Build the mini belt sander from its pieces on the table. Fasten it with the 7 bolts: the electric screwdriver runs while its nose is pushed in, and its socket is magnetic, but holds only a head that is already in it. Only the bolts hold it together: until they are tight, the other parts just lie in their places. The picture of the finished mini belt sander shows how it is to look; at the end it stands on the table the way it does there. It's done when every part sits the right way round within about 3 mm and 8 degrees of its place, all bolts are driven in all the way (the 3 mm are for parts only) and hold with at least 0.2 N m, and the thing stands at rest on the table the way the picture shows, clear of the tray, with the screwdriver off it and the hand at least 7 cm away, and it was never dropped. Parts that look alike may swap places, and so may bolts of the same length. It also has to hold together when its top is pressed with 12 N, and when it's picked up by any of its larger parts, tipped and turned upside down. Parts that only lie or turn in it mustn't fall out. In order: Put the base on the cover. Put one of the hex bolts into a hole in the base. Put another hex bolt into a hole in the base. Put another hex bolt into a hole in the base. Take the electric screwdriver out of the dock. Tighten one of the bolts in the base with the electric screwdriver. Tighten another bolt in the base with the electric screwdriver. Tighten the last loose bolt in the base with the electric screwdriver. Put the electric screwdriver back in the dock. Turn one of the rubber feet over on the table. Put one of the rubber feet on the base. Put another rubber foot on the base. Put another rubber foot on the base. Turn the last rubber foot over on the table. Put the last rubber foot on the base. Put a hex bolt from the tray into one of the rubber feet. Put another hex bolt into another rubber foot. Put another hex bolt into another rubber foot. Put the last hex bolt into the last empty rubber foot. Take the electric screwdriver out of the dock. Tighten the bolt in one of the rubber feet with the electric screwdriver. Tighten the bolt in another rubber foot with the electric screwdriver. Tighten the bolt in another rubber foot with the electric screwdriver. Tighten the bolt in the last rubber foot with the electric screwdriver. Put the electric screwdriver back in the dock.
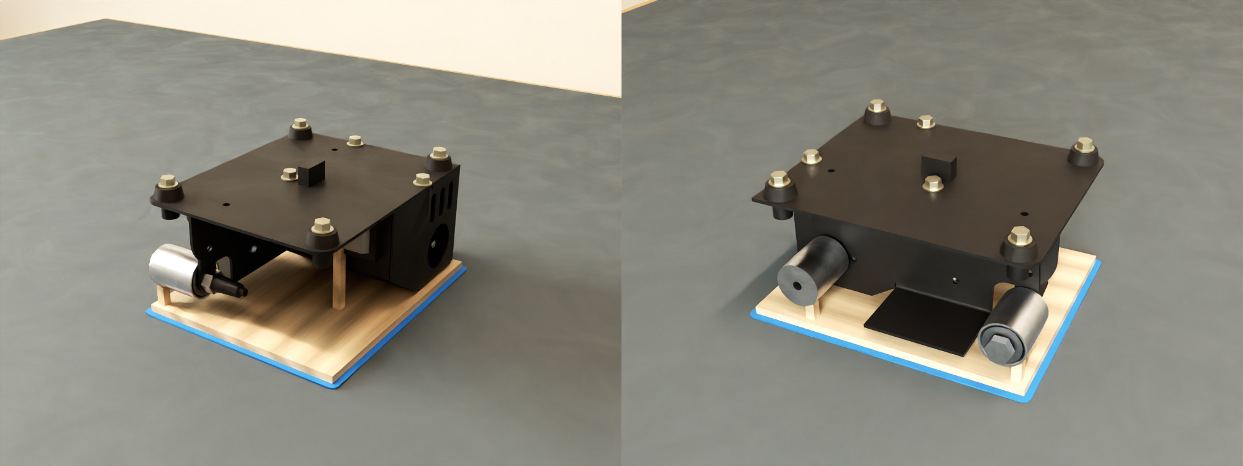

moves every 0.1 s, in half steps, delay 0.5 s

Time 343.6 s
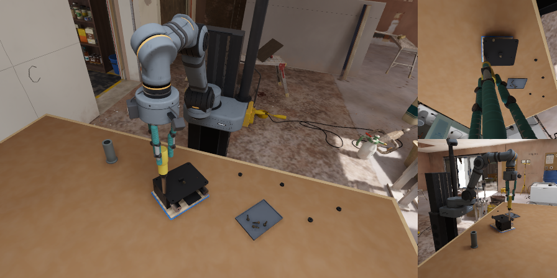C539 R480613367500600500515500599034e496548423

R501510498
hold
hold
hold
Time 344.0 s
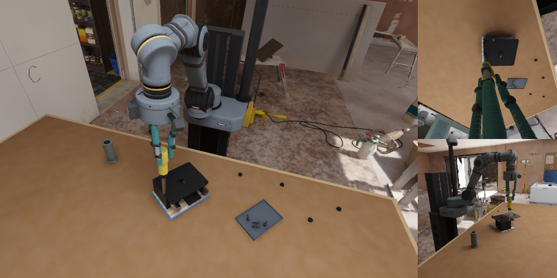C539 R480613367499600500514500599034e496548423

hold
R500508500
hold
hold
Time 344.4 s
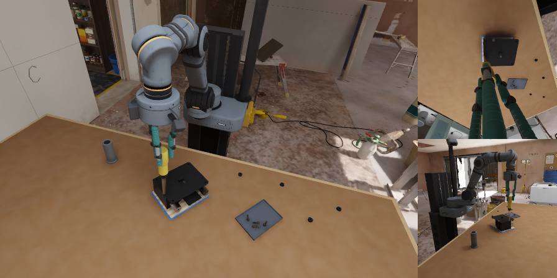C539 R480613367499600500514500599034e496548423

hold
R501508498
hold
hold
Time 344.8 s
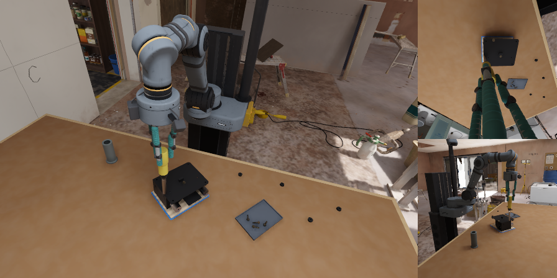C539 R480613367499600500514500599034e496548423

hold
hold
hold
hold
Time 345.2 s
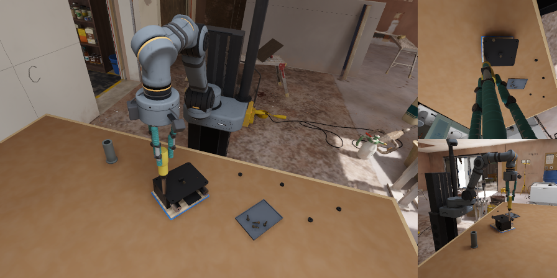C539 R480614367500600500514500599034e496548423

hold
hold
hold
hold
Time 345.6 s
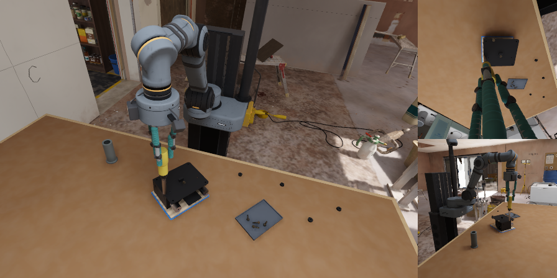C539 R480614367499600500514500599034e496548423

hold
hold
hold
hold
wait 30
